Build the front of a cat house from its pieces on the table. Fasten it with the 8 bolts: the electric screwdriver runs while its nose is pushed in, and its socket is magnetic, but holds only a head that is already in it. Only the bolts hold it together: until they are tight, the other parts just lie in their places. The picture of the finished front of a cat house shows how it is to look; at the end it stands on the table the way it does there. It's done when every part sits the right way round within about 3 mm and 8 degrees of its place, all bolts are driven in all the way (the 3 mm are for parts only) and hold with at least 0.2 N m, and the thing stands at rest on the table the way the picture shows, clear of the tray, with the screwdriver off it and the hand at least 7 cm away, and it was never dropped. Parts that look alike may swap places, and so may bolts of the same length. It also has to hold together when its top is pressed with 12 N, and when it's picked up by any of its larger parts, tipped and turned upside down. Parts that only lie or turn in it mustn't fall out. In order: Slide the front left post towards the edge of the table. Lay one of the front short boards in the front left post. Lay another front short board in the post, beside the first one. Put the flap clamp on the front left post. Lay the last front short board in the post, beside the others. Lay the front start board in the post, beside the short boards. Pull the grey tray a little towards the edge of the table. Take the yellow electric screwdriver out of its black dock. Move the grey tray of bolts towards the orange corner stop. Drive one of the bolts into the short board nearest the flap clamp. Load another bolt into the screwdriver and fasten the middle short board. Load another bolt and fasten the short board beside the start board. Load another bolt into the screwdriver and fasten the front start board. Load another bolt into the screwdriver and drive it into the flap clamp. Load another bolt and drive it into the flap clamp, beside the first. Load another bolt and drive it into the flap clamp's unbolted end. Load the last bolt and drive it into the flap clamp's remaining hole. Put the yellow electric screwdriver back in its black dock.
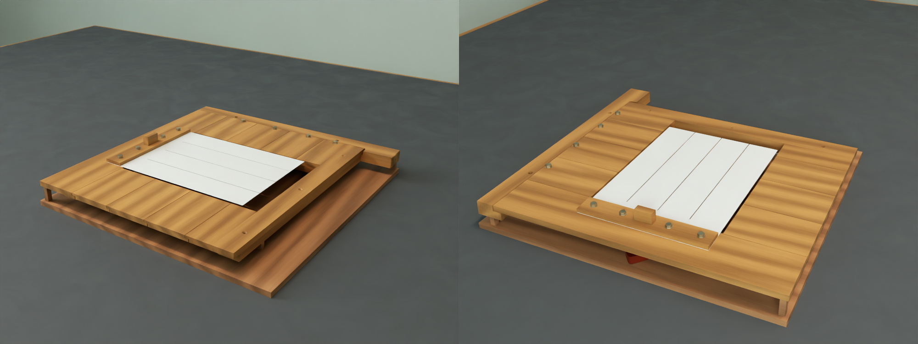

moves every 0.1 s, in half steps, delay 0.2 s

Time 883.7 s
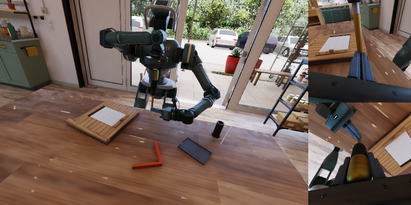C531 R504572424500600500415500447036e438529458 L504615421413517547550530581001e602598452

R504500506 L500496500503500499500
L500498500510500493500
R503500504503500499500 L500498500519500489500
L501500503525500485500
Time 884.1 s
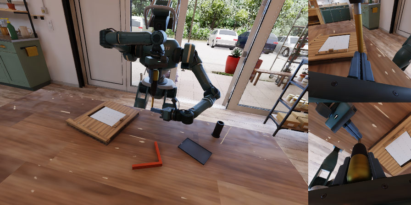C531 R504572425500600499415500447036e438529458 L504615421414517547550530581001e602598452

R500500500 L501500503526500483500
L503500504525498485500
R498500499503494499500 L501498503522498486500
R498500499503460499500 L501498503514500493500
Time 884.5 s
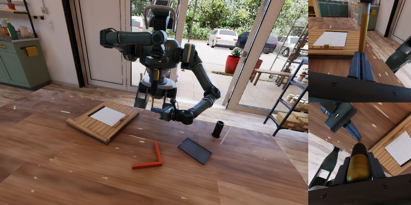C531 R504572425499600499415499447036e439529458 L504616422416518551553511584001e602597450

R498500499501422498500 L500498500505500498500
R498502499501402498500
R498502499500394500500
R501500498500392500500
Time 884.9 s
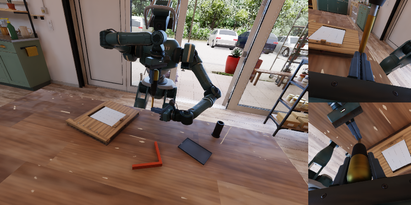C531 R504572425500600500433500426036e439530457 L504616422417518552553499585001e601596450

R501500498500396500500
R500500500500432500500
R500498500500480500500
R500498500500538500500
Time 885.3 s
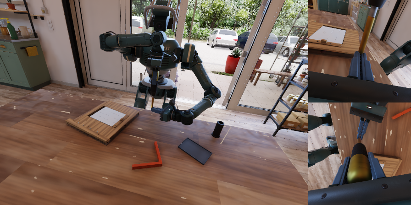C531 R505573424500600500502500400036e439533456 L505616422416518552552499585001e602596450

R501500503500574500500
R501500503500560500500
R499498502500526500500
R500498500
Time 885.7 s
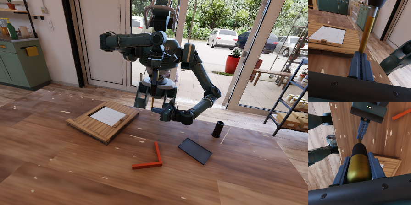C531 R505573424500600500487500401035e439533457 L505616422416518552552499585002e602597450

hold
hold
hold
hold
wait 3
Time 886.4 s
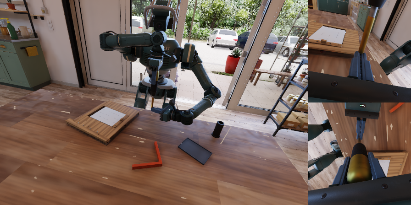C531 R505573424500600500476500403036e439532457 L505616422416518552552499585001e601597450

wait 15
L500500500500500500514
hold
hold
hold
R497498501 L502500501
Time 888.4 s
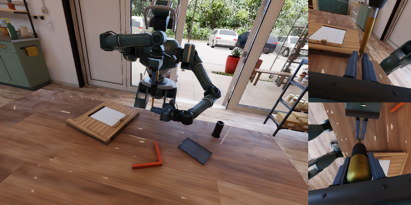C531 R505573424500600501476500403036e439533457 L504616422416518552552499585015e601596450

R486494507 L513496495499500497500
R471492511 L530492488495500491506
R447500508 L551486486484500477500
R428514504 L570480491472500460506
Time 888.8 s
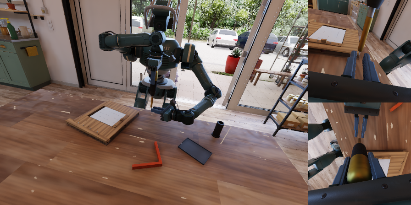C531 R503573425500600500475500403036e437533457 L506616422417519552552499585016e602596450

R414524499501498498500 L584476495465500448500
R410524500 L590476496465502444505
R405524500502498501500 L596478492463502443500
R409522501 L598478489463500443506
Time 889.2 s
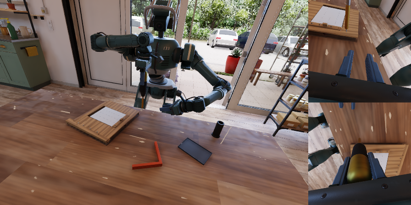C531 R487576426501600500476501403036e425535461 L521611420428553544552500585031e613584450

R422524501 L600478489465500444500
R440524501 L595476491467500447500
R464528501e474510519 L577480492472502456500
R486526502 L552484493480502468500
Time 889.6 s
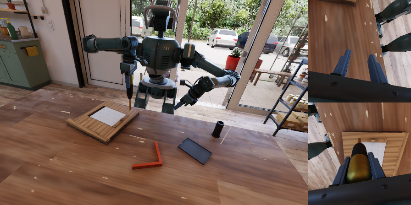C531 R470582426500600501477501403036e411540468 L542606418457586526553501585038e623569452

R496520503 L529492496489502481500
R500512500 L510498498496500494505
R500504500
L499500502
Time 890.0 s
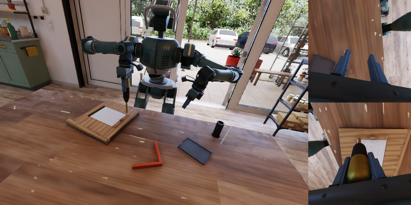C531 R466587426500600501477501403036e407542471 L551602417474596514553502585038e626564454

L500500500500500500497
L500500500
hold
hold
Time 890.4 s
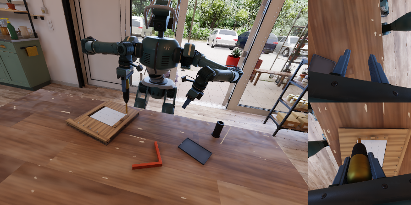C531 R466588426500600501477501403036e407543471 L551603417475596514553502585040e626564454

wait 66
R503498499
R504498497
R504500497
R501502498
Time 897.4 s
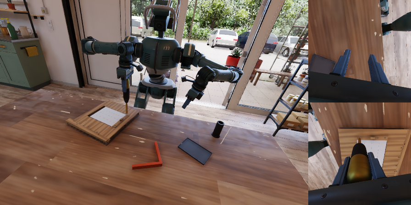C531 R467588426500600501477501403036e407543470 L551603417475596514553502585040e626564454

R500502500
R500502500
R500502500
R500504500
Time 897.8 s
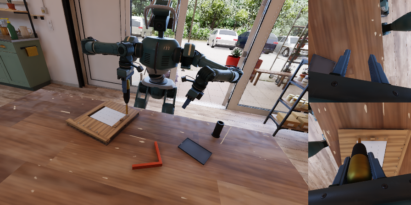C531 R467589425500600501477501403036e407543470 L551603417475596514553502585040e626564454

R500504500
R500502500
R500500500
hold
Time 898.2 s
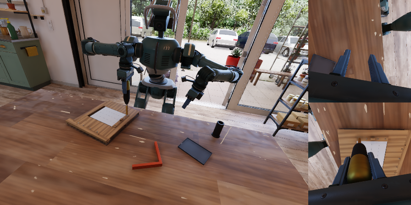C531 R467590425500600501477501403036e407544470 L551603417475596514553502585040e626564454

hold
hold
Re501522498
Le501498498
hold
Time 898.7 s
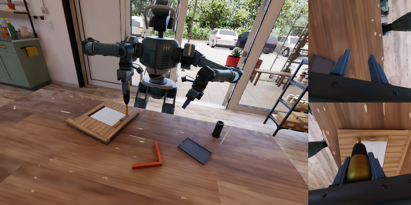C531 R467590425500600501477501403036e407544470 L551603417475596514553502585040e626564454

hold
hold
hold
R500500500
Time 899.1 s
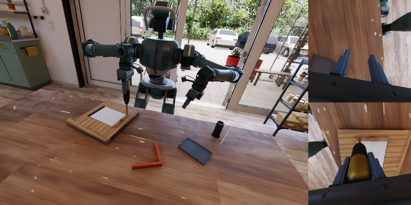C531 R467590425500600501477501403036e407547470 L551603417475596514553502585040e626563454

R502506501
R502510501
R500512500
R500512500
R500512500 L500500500
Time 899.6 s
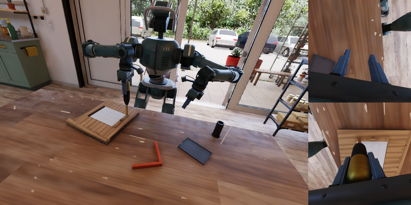C531 R467591425500600501477501403036e407547470 L551603417475596514553502585040e626563454

R500510500
R500510500
hold
R498510499
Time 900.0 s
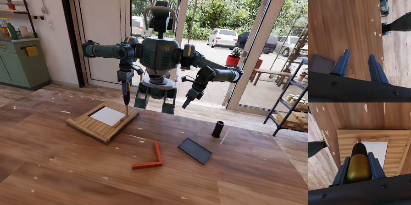C531 R467592426500600501477501403036e407548470 L551603417475596514553502585040e626563454

hold
hold
hold
R500510500
